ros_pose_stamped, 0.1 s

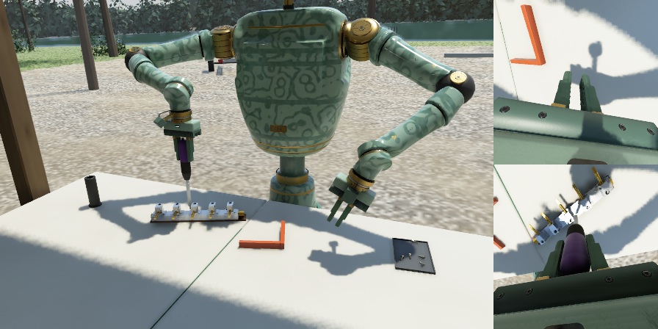R 357 -242 221, 2 0 -100, -1 -100 0, 32. L 366 248 95, 10 -42 -90, 4 91 -42, 15. Base. Camera 1300 437 618, -84 -41 -35, -42 91 -4
right_pose: {position: {x: 0.3566, y: -0.2420, z: 0.2207}, orientation: {x: -1.000, y: 0.005, z: -0.008, w: 0.001}}
right_gripper: {position: 0.0324}
left_pose: {position: {x: 0.3662, y: 0.2479, z: 0.0951}, orientation: {x: 0.008, y: 0.975, z: -0.216, w: 0.052}}
left_gripper: {position: 0.0148}
base: {forward: 0.0000, left: 0.0000, turn_left: 0.000}

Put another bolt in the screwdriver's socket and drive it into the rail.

right_pose: {position: {x: 0.3569, y: -0.2420, z: 0.2213}, orientation: {x: -1.000, y: 0.005, z: -0.008, w: 0.001}}
right_gripper: {position: 0.0000}
left_pose: {position: {x: 0.3634, y: 0.2972, z: 0.0896}, orientation: {x: -0.048, y: 0.980, z: -0.193, w: 0.000}}
